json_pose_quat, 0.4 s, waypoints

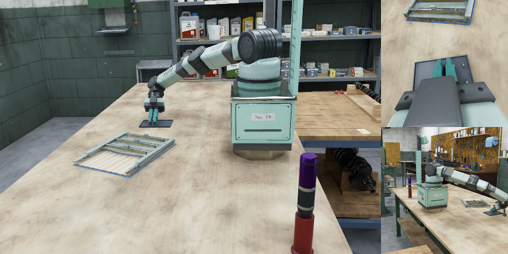R 470 -283 782, -3 81 -59, 100 4 0, 11. Camera 81 1213 1284, 13 -93 -33, -99 -12 -5
{"arm": {"position": [0.470, -0.283, 0.782], "rotation": [0.328, -0.617, -0.643, -0.314], "gripper": 0.011}}

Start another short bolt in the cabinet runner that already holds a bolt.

{"arm": {"position": [0.469, -0.280, 0.782]}}
